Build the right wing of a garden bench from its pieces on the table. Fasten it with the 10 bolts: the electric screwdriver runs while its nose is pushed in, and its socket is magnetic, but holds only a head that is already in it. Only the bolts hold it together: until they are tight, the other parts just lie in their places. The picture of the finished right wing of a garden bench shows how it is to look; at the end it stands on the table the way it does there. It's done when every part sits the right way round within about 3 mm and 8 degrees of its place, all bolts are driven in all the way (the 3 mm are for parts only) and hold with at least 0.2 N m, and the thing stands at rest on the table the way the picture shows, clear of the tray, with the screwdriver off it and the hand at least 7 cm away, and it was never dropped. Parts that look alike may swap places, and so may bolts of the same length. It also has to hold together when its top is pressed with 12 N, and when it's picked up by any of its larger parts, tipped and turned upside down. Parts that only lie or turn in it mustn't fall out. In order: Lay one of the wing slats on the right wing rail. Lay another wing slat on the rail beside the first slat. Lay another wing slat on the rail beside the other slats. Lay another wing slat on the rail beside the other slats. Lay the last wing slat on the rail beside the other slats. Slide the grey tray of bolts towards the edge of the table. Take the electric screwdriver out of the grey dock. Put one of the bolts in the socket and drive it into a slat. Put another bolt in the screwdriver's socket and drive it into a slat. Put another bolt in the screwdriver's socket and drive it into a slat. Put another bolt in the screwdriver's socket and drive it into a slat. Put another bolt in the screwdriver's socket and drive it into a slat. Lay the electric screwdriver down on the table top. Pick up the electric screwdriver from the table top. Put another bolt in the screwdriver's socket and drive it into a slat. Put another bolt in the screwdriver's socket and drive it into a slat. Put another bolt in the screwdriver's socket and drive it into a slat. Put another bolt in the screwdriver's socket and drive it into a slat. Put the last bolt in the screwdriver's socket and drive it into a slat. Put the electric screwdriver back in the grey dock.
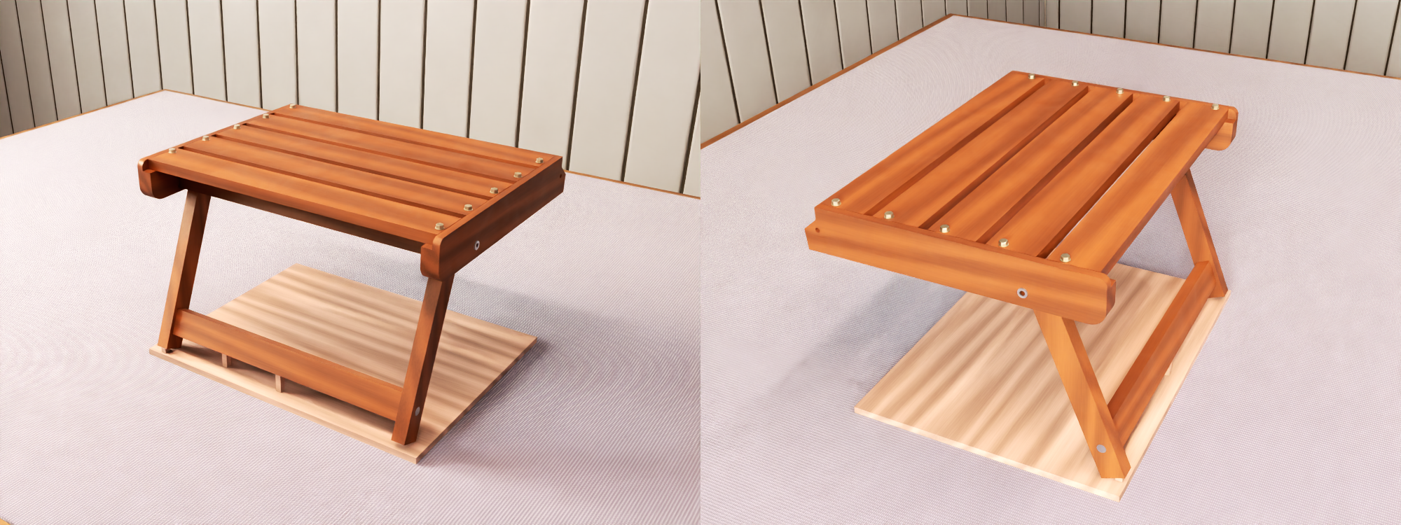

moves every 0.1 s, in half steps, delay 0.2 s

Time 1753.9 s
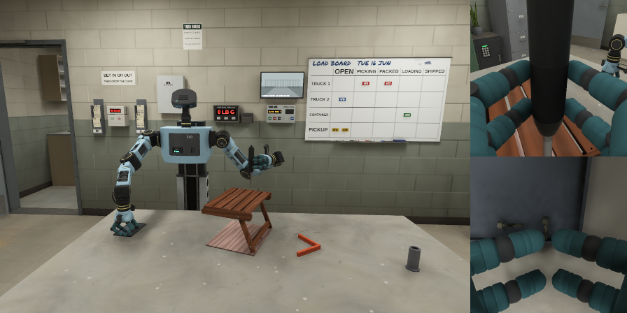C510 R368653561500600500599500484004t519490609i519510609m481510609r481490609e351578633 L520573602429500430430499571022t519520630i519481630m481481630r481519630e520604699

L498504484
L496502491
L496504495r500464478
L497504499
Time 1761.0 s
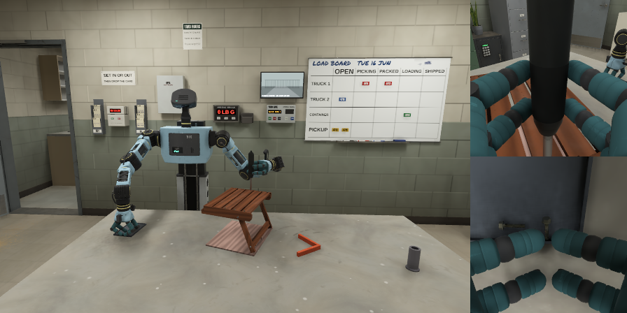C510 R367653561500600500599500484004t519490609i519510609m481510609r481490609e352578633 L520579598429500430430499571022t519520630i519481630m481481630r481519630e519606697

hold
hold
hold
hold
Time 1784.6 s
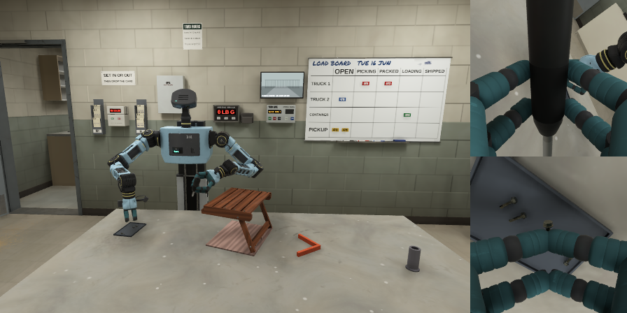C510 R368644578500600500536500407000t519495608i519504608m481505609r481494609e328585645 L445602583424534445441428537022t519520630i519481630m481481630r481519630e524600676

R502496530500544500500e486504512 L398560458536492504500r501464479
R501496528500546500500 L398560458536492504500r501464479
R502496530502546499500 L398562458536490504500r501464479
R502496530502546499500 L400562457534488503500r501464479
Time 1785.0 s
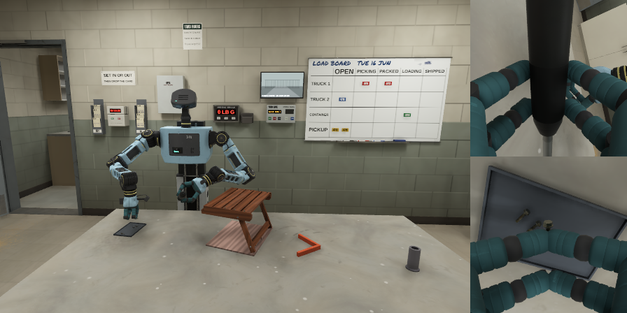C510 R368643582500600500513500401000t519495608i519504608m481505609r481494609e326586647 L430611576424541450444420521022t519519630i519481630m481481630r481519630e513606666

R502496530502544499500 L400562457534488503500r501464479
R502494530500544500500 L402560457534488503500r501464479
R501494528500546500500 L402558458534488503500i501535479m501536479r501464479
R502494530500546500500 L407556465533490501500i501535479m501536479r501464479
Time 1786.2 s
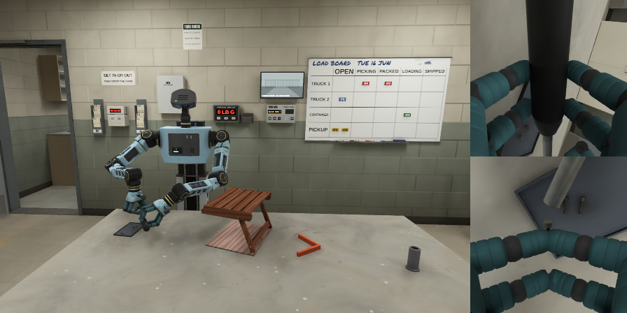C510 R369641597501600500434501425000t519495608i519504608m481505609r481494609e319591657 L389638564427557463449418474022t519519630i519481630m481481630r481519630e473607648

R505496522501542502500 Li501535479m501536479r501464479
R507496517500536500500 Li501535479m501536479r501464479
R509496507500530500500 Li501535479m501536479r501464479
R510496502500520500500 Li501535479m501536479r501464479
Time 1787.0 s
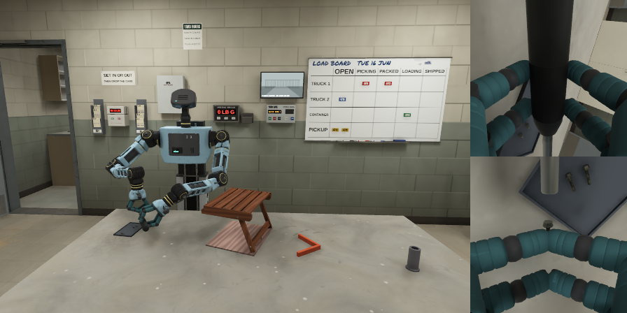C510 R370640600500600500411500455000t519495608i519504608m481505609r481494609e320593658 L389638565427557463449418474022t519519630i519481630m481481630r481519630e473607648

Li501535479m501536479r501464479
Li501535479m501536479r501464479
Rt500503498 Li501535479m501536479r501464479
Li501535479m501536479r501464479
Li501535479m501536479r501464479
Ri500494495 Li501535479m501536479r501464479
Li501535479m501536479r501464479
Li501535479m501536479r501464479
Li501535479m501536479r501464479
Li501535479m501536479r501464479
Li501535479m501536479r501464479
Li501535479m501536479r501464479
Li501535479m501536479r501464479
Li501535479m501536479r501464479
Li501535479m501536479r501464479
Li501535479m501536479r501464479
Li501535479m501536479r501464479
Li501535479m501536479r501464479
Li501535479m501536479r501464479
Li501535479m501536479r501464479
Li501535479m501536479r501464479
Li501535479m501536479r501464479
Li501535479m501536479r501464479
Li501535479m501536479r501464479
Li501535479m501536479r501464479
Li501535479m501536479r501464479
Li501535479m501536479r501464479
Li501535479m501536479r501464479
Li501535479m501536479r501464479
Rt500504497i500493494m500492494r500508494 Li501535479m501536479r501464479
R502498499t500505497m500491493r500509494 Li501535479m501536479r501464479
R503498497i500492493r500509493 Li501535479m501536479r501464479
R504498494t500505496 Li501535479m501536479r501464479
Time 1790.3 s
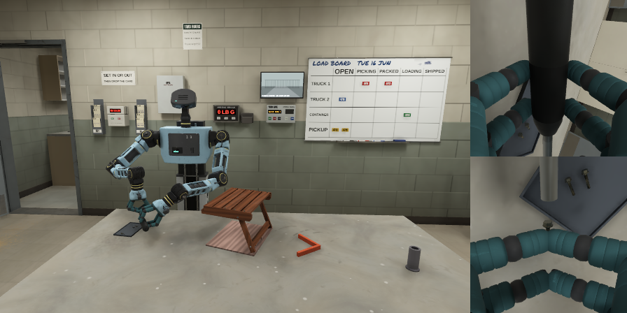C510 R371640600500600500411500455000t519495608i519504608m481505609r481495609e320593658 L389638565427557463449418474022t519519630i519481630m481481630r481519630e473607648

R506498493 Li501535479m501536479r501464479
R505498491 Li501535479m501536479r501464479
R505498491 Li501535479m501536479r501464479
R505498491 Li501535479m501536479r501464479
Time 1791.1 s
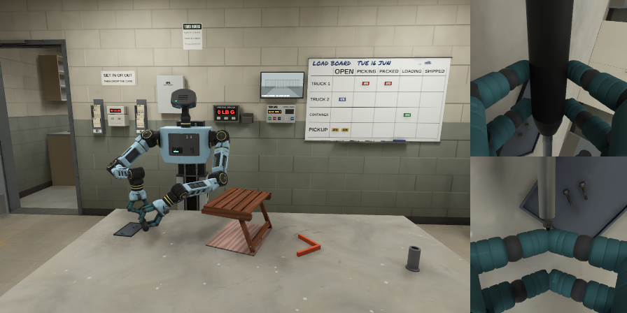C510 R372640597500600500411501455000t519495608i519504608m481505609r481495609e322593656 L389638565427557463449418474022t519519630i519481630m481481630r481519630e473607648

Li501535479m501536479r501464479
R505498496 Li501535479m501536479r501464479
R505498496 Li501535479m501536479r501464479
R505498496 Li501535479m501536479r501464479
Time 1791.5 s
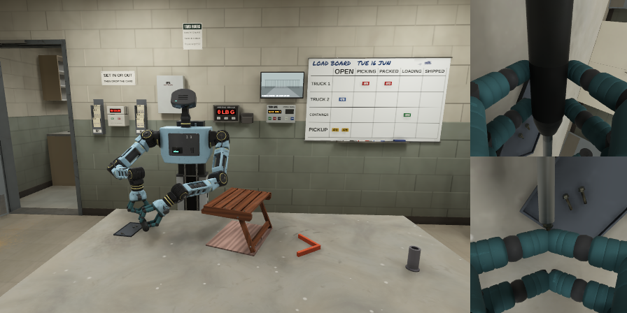C510 R372640596500600500411500455000t519495608i519504608m481505609r481495609e323593655 L389638564427557462449418474022t519519630i519481630m481481630r481519630e473607648

R505498496 Li501535479m501536479r501464479
R505498496 Li501535479m501536479r501464479
R506498493 Li501535479m501536479r501464479
Lt499477490i501535479m501536479r501464479
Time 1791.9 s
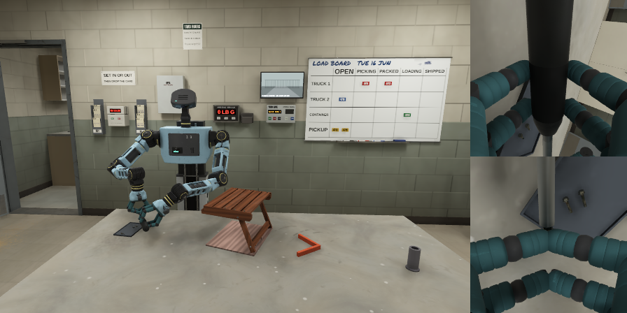C510 R373640595500600500411500455000t519495608i519505609m481505609r481495609e324593654 L389638564427557462449418474022t519519630i519481630m481481630r481519630e473607648

R506498493 Li501535479m501536479r501464479
Li501535479m501536479r501464479
Li501535479m501536479r501464479
R503496497 Lt500477490i501535479m501536479r501464479
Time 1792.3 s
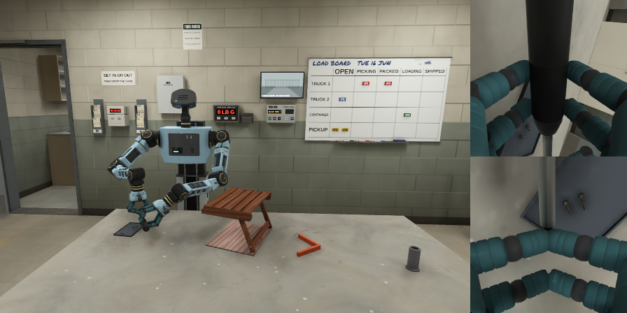C510 R373640594500600500411500455000t519495608i519505609m481505609r481495609e324593654 L389638564427557462449418474022t518519630i519481630m481481630r481519630e473607648

Rt500505497 Li501535479m501536479r501464479
Li501535479m501536479r501464479
Li501535479m501536479r501464479
Li501535478m501536479r501464479
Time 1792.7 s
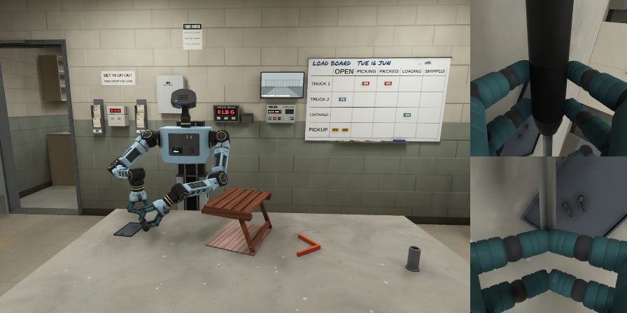C510 R373640594500600500411500455000t519495608i519504608m481505609r481495609e324593654 L389638564427557462449418474022t518519630i519481630m481481630r481519630e473607648

Li501535478m501536479r501464479
Li501535478m501536479r501464479
Li501535479m501536479r501464479
Rt500505496 Li501535479m501536479r501464479
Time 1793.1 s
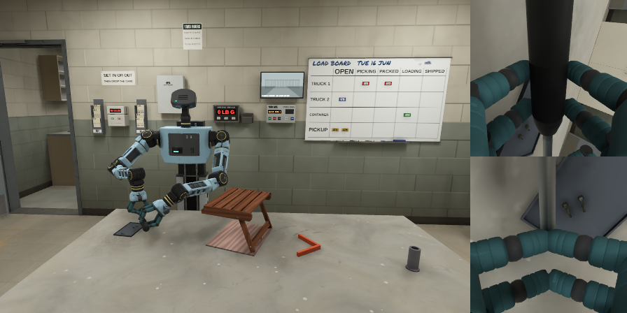C510 R373640594500600500411500455000t519495609i519504608m481505609r481495609e324593654 L389638564427557462449418474022t518519630i519481630m481481630r481519630e473607648

Li501535479m501536479r501464479
Li501535479m501536479r501464479
Li501535479m501536479r501464479
Li501535479m501536479r501464479
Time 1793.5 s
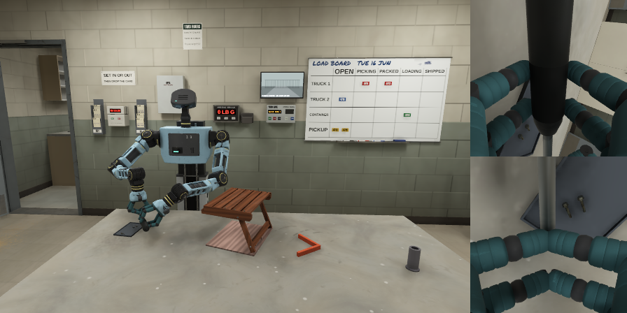C510 R373640594500600500411500455000t519495609i519504608m481505609r481495609e324593654 L389638564427557462449418474022t518519630i519481630m481481630r481519630e473607648

Li501535479m501536479r501464479
Li501535479m501536479r501464479
Li501535479m501536479r501464479
Li501535479m501536479r501464479
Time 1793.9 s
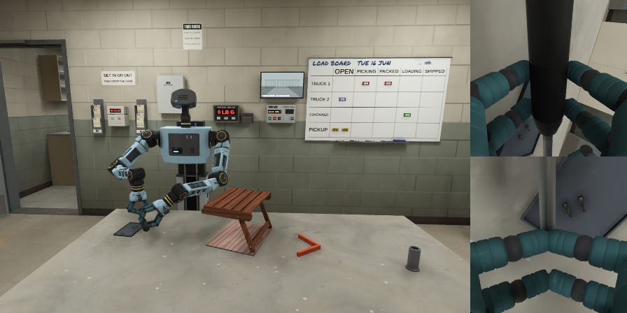C510 R373640594500600500411500455000t519495608i519504608m481505609r481495609e324593654 L389638564427557462449418474022t518519630i519481630m481481630r481519630e473607648

Li501535479m501536479r501464479
Li501535479m501536479r501464479
Li501535479m501536479r501464479
Rt500508494i500488489m500486488r500513489 Li501535479m501536479r501464479
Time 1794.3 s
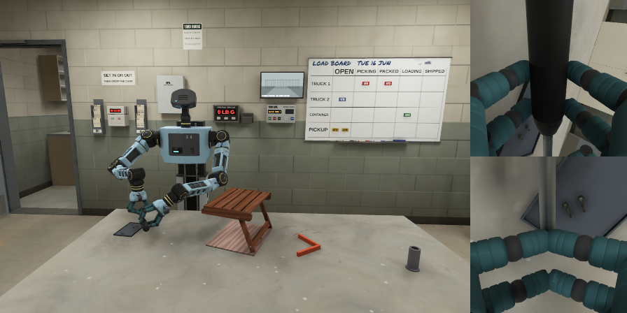C510 R373640594500600500411500455000t519495608i519504608m481505609r481495609e324593654 L389638564427557462449418474022t518519630i519481630m481481630r481519630e473607648

Rt500508493i500487488m500485487r500514488 Li501535479m501536479r501464479
R503498501t500504496i500493494m500492494r500508494 Li501535479m501536479r501464479
R501498502t500499500i500501500m500501500r500499500 Li501535479m501536479r501464479
R500496504t500498500i500502500m500503500r500498500 Li501535479m501536479r501464479
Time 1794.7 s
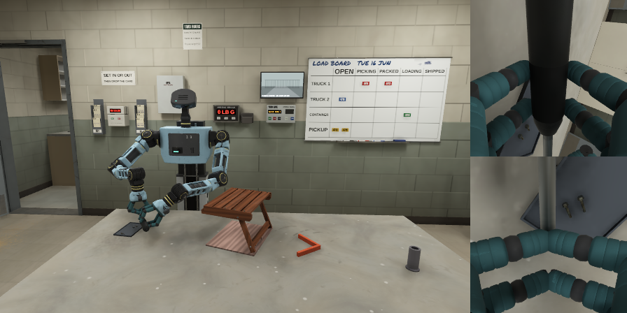C510 R373640594500600500411500455000t519495608i519504608m481505609r481495609e324593654 L389638564427557462449418474022t518519630i519481630m481481630r481519630e473607648

R500496504t500496500i500505500m500505500r500496500 L500498506i501535479m501536479r501464479
R500496506t500498500i500502500m500501499r500499499 L502498504i501535479m501536479r501464479
R499498509t500497500i500504500m500503499r500497499 L504496498i501535479m501536479r501464479
R496498512t500495501i500505501m500504500r500496500 L509492490
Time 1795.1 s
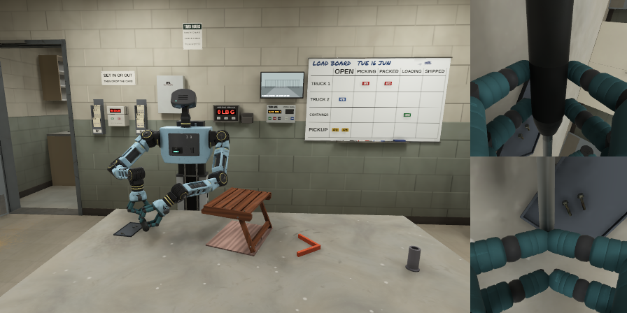C510 R373640595500600500411500455000t519493608i519507608m481508609r481492609e324593654 L389638564427557462449418474022t518519630i519481630m481481630r481519630e473607648

R491500521 L516486480
R487500525t500498501i500502501m500501501r500498501 L528476478496502500500
R483502527500496500500 L540464481491504499500
R482506518500490500500t500501499i500498499m500498499r500502499 L557452491484506498500
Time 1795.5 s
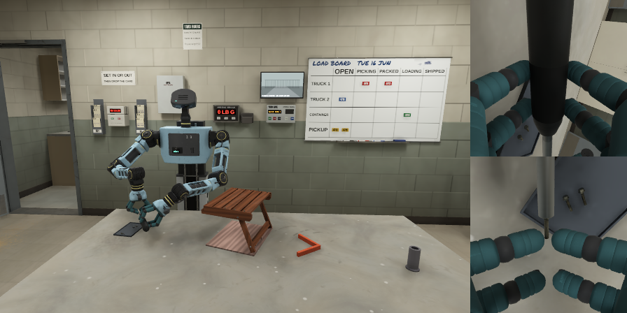C510 R372640597501600500411500455007t519488609i519511609m481512609r481489609e322593656 L390637562427557463449418474022t518519630i519481630m481481630r481519630e474605647

R478510505501482502500t500503498i500495497m500496497r500505497 L571444505477508497500e566506512
R479516485501472502500t500501500i500499500m500499500r500501500 L583438522471510497500
R477522466500464500500 L590434534466512497500
R480530456500462500500m500501501 L593432541464514498500
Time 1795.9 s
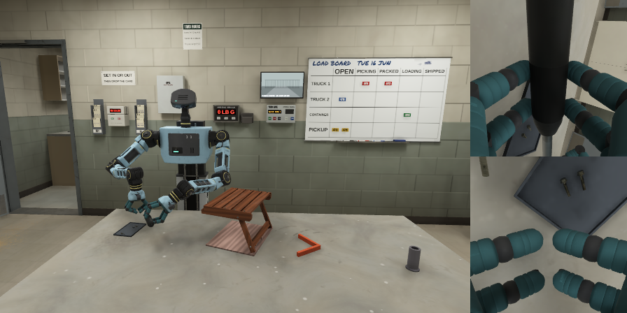C510 R369641599500600500413500451005t519489609i519510608m481510609r481490608e319593658 L398630560427555460447417482022t518519630i519481630m481481630r481519630e480606647

R483534453500464500500 L594432543464516498500
R486538460500470500500 L594432543464514496500
R492538471498478501500 L594432543464514496500
R496534484498486501500 L594430543463512494500
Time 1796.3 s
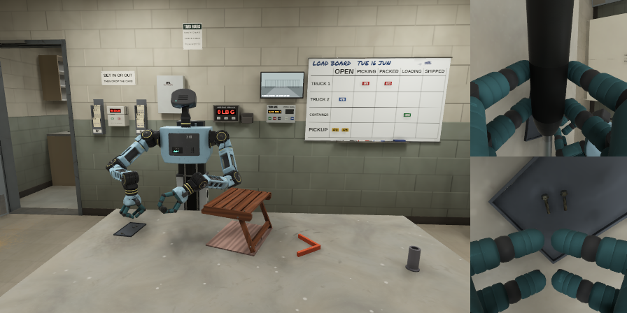C510 R365647591500600501427501432004t519490609i519510609m481510609r481490609e322591655 L416617567424547454445417506022t518519630i519481630m481481630r481519630e500608657

R498526494 L594430543463512494500
R498516501 L593430541463510494500e586468551
R501508502 L593430541463510494500
L593430541463510494500
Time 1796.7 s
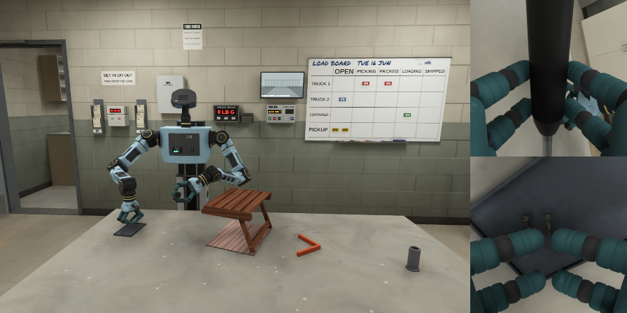C510 R364653588500600501433501426004t519490609i519510609m481510609r481490609e324592654 L432606574423540450443423527022t518519630i519481630m481481630r481519630e515604666

L592430544463510494500
L592432544462508492500
L591432542462508492500
L593432541462506492500
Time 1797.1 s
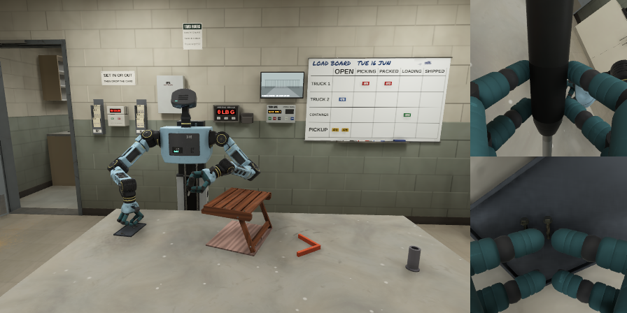C510 R364653588500600501433500426004t519490609i519510609m481510609r481490609e324592654 L448594581422531446442433546022t518519630i519481630m481481630r481519630e527598677

L593432541462506492500
L593432541461504490500
L593432541461502490500
L593434541461502490500
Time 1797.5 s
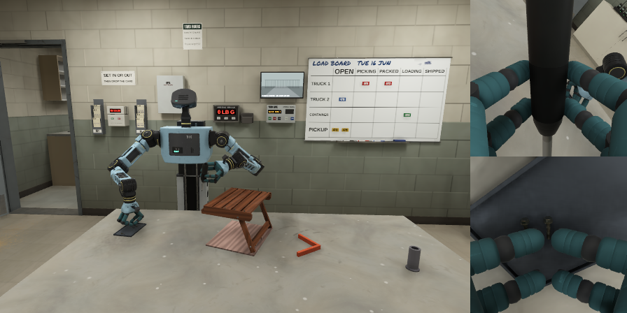C510 R364653588500600501433500426004t519490609i519510609m481510609r481490609e324592654 L464582588421523443440448561022t518519630i519481630m481481630r481519630e530596689

L594438543461502490500
L595448545461502490500
L599460545462500492500
L602472546462500492500
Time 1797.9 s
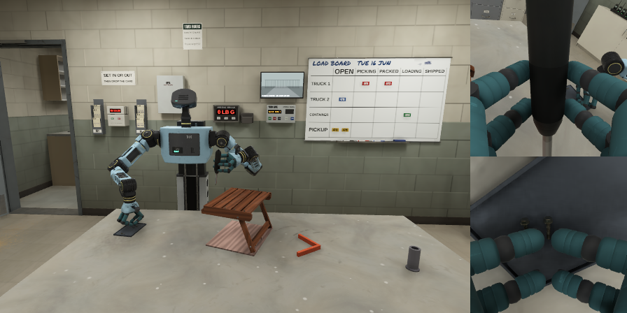C510 R364653588500600501433500426004t519490609i519510609m481510609r481490609e324592654 L481571595422515440439467572022t518519630i519481630m481481630r481519630e526600696

L604484547464500491500
L599498545466498490500
L585510538470498491500
L564520529478498494500
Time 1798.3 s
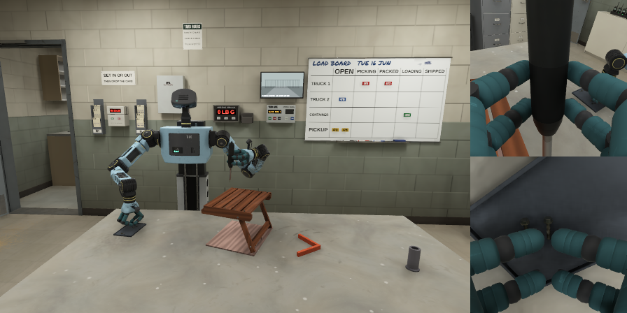C510 R364653588500600501433500426004t519490609i519510609m481510609r481490609e324592654 L498567603422506437437487577022t518519630i519481630m481481630r481519630e521604700

L543528519485500495500
L524528512
L509522507
L502514504
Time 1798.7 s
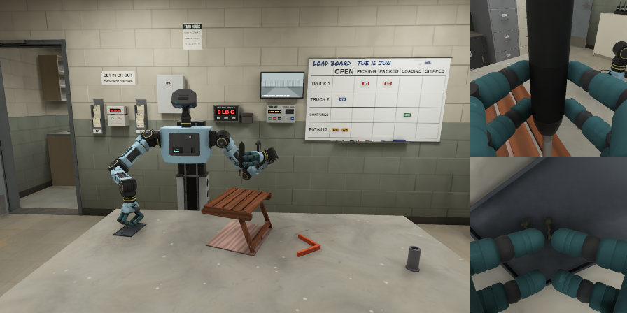C510 R364653588500600501433500426004t519490609i519510609m481510609r481490609e324592654 L509570607423500436436499577022t518519630i519481630m481481630r481519630e517607701

hold
hold
hold
hold
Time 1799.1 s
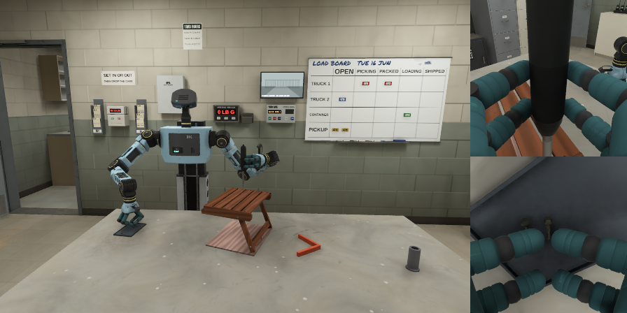C510 R364653588500600501433500426004t519490609i519510609m481510609r481490609e324592654 L510573607423500436436500577022t518519630i519481630m481481630r481519630e516607701

hold
hold
hold
hold
hold
hold
hold
hold
Lt501477490
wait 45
L497498499
L498500494
L497502488
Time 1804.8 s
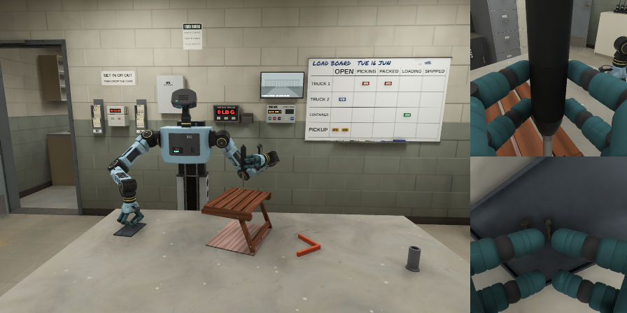C510 R364653588500600501433500426004t519490609i519510609m481510609r481490609e324592654 L510573607423500436436499577022t519519630i519481630m481481630r481519630e517607701

L498504484
L497502482
L498502484
L498502490
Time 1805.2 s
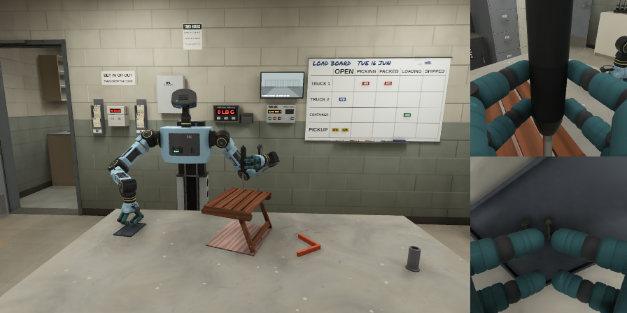C510 R364653588500600501433500426004t519490609i519510609m481510609r481490609e324592654 L510574605423500436436499577022t519519630i519481630m481481630r481519630e517607699

L498504496
L498504501
L498504501
hold
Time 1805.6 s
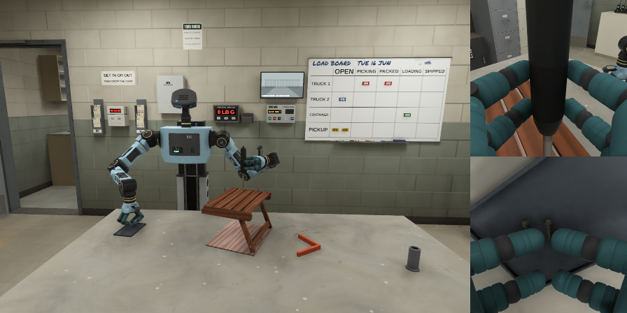C510 R364653588500600501433500426004t519490609i519510609m481510609r481490609e324592654 L509575603423500436436499577022t519519630i519481630m481481630r481519630e517607698

L498502501
hold
hold
hold
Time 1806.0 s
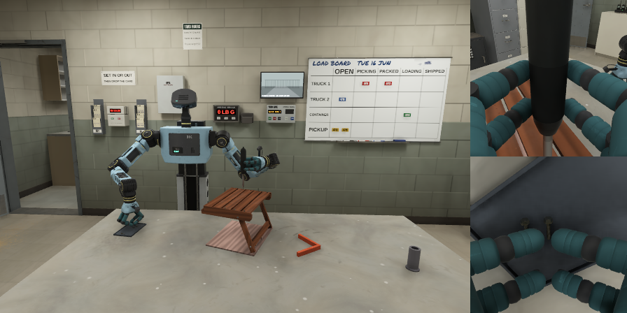C510 R364653588500600501433500426004t519490609i519510609m481510609r481490609e324592654 L509576602423500436436499577022t519519630i519481630m481481630r481519630e517607698

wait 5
L497500503
L497502503t500478490
L497504503
L499506503
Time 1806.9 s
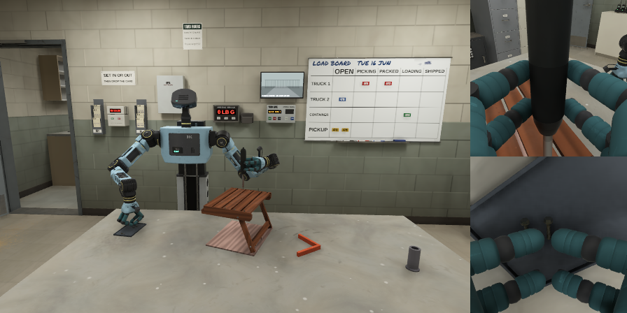C510 R364653588500600501433500426004t519490609i519510609m481510609r481490609e324592654 L509576603423500436436499577022t519519630i519481630m481481630r481519630e517607698

L499506503
L499504503
L499502503
L499502503
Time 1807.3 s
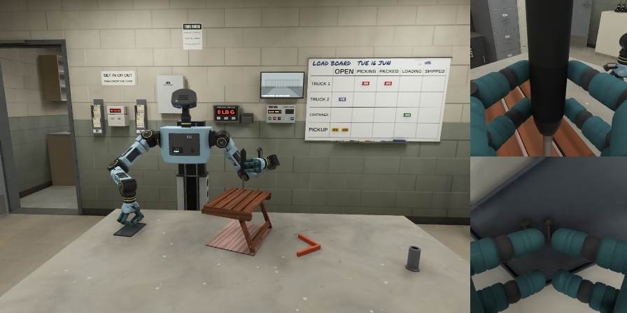C510 R364653588500600501433500426004t519490609i519510609m481510609r481490609e324592654 L509577603423500436436499577022t519519630i519481630m481481630r481519630e516607698

L499504503
R498500501 L499506503
hold
L501508502
hold
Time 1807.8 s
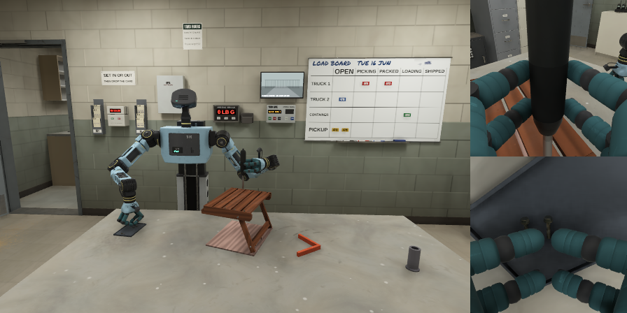C510 R364653588500600501433500426004t519490609i519510609m481510609r481490609e324592654 L509578603423500436436500577022t519519630i519481630m481481630r481519630e516608699

L499508503
hold
hold
hold
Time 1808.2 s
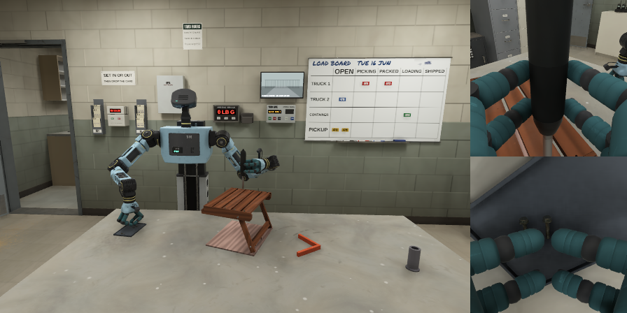C510 R364653588500600501433500426004t519490609i519510609m481510609r481490609e324592654 L509578603423500436436500577022t519519630i519481630m481481630r481519630e516608699

L500504500500500500500
hold
hold
L501506502
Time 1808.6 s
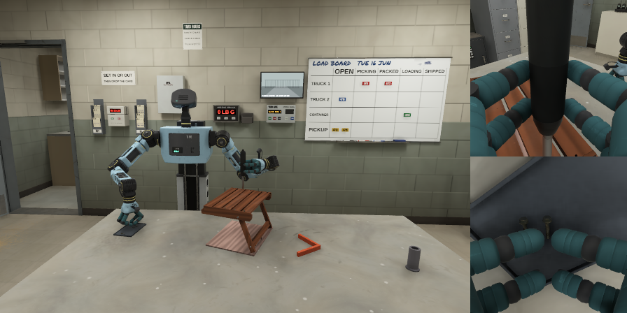C510 R364653588500600501433500426004t519490609i519510609m481510609r481490609e324592654 L509579603423500436436500577022t519519630i519481630m481481630r481519630e516608699

hold
hold
hold
hold
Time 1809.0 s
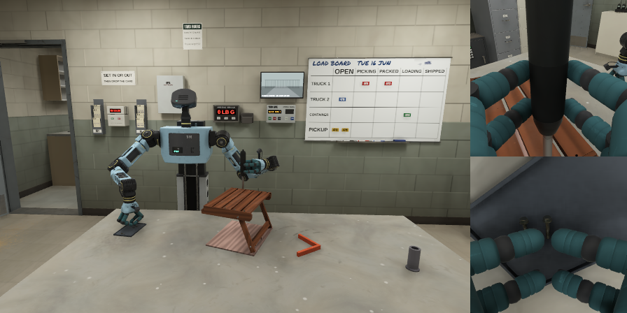C510 R364653588500600500433500426004t519490609i519510609m481510609r481490609e324592654 L509579603423500436436500577022t519519630i519481630m481481630r481519630e516608699

hold
hold
hold
L500506500
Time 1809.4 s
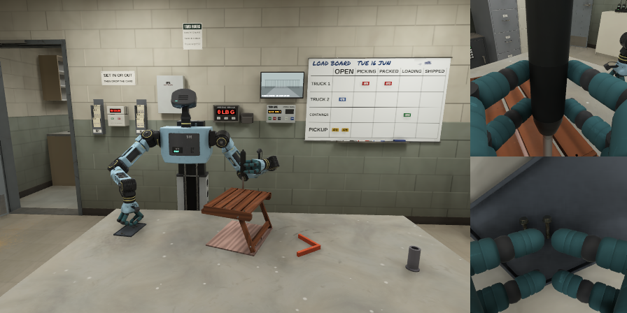C510 R364653588500600501433500426004t519490609i519510609m481510609r481490609e324592654 L509579603423500436436500577022t519519630i519481630m481481630r481519630e516608699

hold
hold
hold
hold
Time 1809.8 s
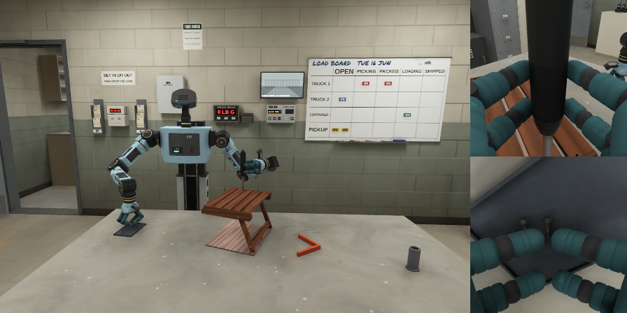C510 R364653588500600500433500426004t519490609i519510609m481510609r481490609e324592654 L509579603423500436436500577022t519519630i519481630m481481630r481519630e516608699

hold
hold
hold
hold
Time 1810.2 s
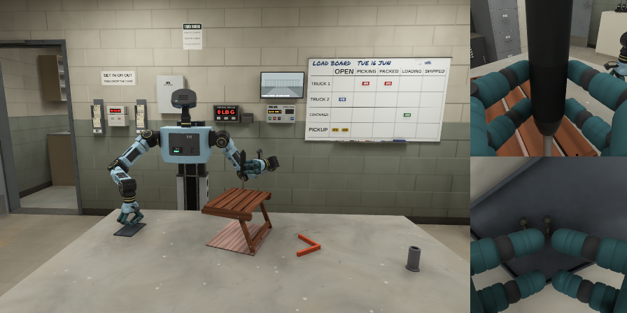C510 R364653588500600501433500426004t519490609i519510609m481510609r481490609e324592654 L509579603423500436436500577022t519519630i519481630m481481630r481519630e516608699

hold
hold
L501506502t499478491
hold
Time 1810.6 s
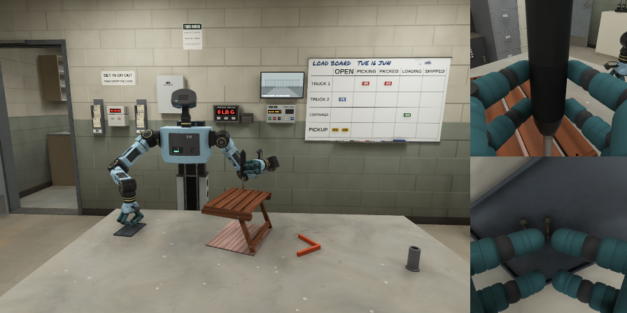C510 R364653588500600501433500426004t519490609i519510609m481510609r481490609e324592654 L509579603423500436436500577022t519519630i519481630m481481630r481519630e516608699

Lm501536479
hold
hold
L500506500
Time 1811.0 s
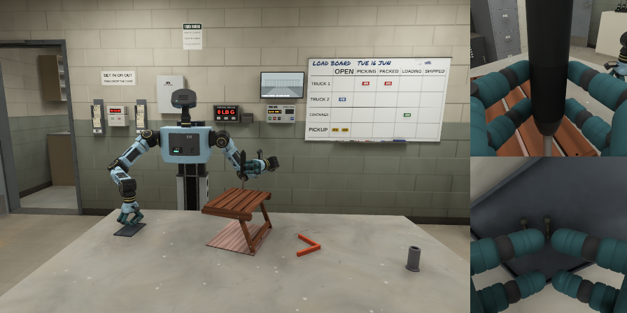C510 R364653588500600500433500426004t519490609i519510609m481510609r481490609e324592654 L509579603423500436436500577022t518519630i519481630m481481630r481519630e516608699

hold
hold
hold
hold
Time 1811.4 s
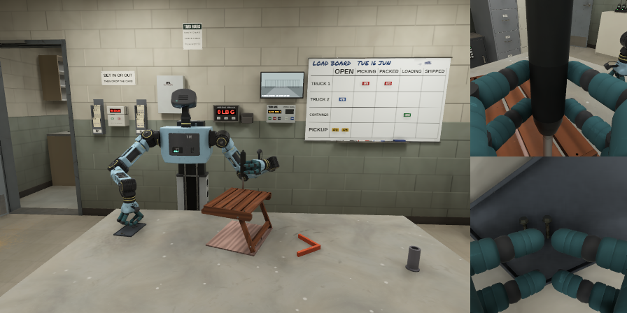C510 R364653588500600500433500426004t519490609i519510609m481510609r481490609e324592654 L509579603423500436436500577022t518519630i519481630m481481630r481519630e516608699

L501506502
hold
hold
L500506500
